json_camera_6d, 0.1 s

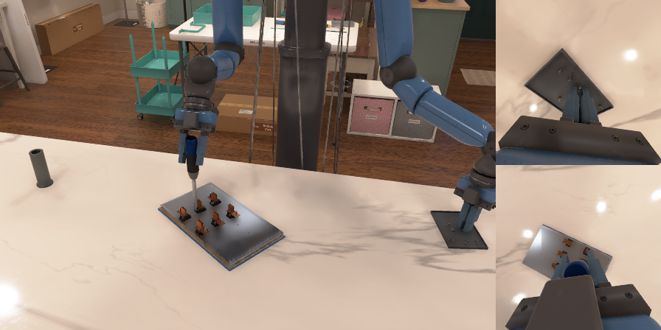R -142 -14 1106, -12 99 2, -97 -12 20, 35. L 565 156 1150, -15 90 41, 60 41 -69, 8. Camera 747, 0 -85 -52
{"right": {"position": [-0.142, -0.014, 1.106], "rotation": [-0.201, -0.005, -0.980, -0.972, -0.124, 0.200], "gripper": 0.035}, "left": {"position": [0.565, 0.156, 1.150], "rotation": [0.785, -0.145, 0.602, 0.602, 0.409, -0.686], "gripper": 0.008}}

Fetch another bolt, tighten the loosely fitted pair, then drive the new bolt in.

{"right": {"position": [-0.142, -0.011, 1.107], "rotation": [-0.200, -0.001, -0.980, -0.972, -0.125, 0.199], "gripper": 0.000}, "left": {"position": [0.565, 0.157, 1.150], "rotation": [0.785, -0.145, 0.602, 0.601, 0.410, -0.686], "gripper": 0.009}}
